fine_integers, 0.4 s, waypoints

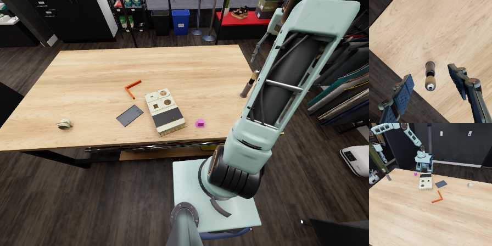R 509 -299 1064, 0 0 -100, 49 87 0, 70. Base. Camera -14 129 1427, 50 -5 -86, -9 -100 0
50908,-29927,106412,7987,30379,40,7001,0,0,0

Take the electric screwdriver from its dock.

54901,-32886,104757,8128,30360,-59,6999,1,-37,-1
